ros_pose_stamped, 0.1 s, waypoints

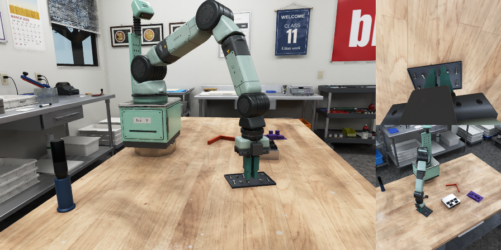R 427 -303 42, 0 0 -100, -93 -37 0, 12. Camera 391 -1065 372, -21 95 -22, 98 21 -2
pose: {position: {x: 0.4265, y: -0.3029, z: 0.0417}, orientation: {x: -0.826, y: 0.563, z: 0.000, w: 0.001}}
gripper: {position: 0.0123}

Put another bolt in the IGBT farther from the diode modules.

pose: {position: {x: 0.4211, y: -0.2882, z: 0.0357}, orientation: {x: -0.827, y: 0.563, z: 0.000, w: 0.001}}
gripper: {position: 0.0169}
